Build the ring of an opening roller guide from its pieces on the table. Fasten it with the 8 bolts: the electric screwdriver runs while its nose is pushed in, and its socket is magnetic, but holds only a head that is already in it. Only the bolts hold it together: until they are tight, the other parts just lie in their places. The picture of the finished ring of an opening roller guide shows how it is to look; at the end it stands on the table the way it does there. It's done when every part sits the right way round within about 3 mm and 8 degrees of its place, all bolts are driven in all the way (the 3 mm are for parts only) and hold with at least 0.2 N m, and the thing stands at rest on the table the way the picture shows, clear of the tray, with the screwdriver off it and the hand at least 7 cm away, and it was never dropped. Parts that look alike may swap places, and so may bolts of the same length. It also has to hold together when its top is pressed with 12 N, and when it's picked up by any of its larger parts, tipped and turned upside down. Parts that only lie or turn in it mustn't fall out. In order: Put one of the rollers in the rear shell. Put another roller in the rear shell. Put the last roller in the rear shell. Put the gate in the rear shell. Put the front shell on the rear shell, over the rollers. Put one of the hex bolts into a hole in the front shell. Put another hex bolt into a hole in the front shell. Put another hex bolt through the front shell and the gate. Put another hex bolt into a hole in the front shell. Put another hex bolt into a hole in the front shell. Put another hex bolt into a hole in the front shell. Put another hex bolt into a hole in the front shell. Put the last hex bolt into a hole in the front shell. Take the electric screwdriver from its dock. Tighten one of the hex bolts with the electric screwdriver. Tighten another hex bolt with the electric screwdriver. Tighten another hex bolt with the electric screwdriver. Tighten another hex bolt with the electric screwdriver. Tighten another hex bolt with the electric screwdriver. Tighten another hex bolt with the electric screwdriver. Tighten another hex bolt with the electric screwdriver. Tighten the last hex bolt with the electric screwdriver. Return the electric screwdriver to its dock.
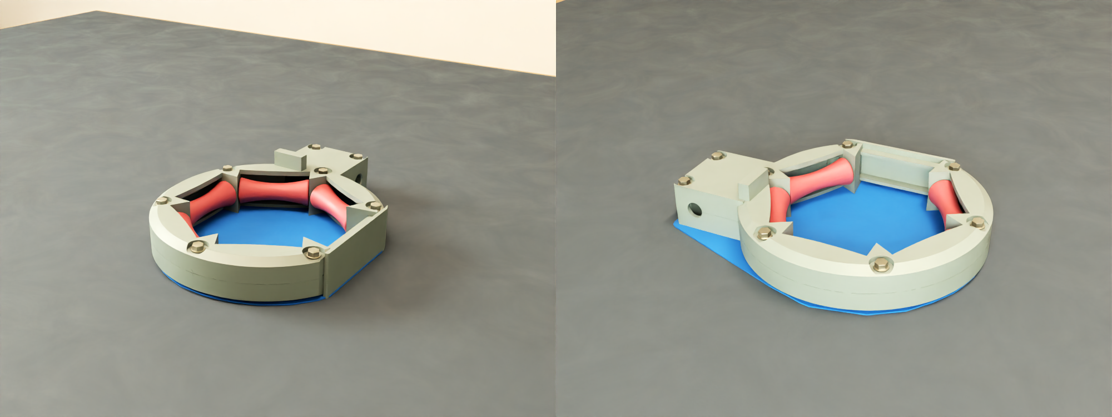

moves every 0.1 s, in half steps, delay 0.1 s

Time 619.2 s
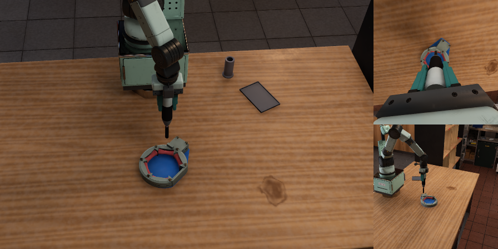C549 R495799530500600499599500513036e460682575

R460534494
R481532500
R492526502
R499516503
R501506502
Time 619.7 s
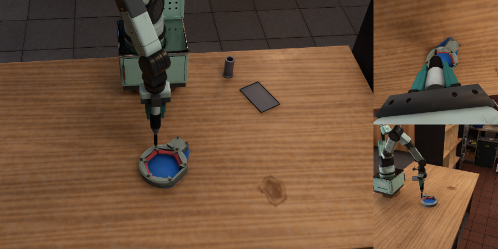C549 R487808529500600499599500513036e456686570

hold
R500498500
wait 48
R501500502
R501504504
R501504504
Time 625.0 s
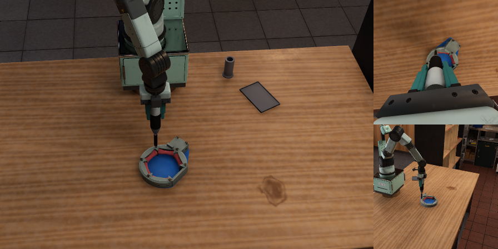C549 R488809530500600499599500513036e456686570

R500504500
R500504500
R500504500
R499506498
R500506500
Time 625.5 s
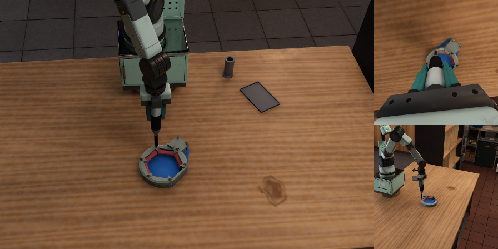C549 R488810530500600500599500513036e456687569

R500506500
hold
R498506501
hold
R500502500
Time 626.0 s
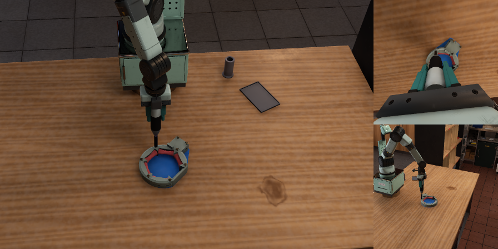C549 R488811530500600500599500513036e457687568

hold
hold
hold
hold
hold
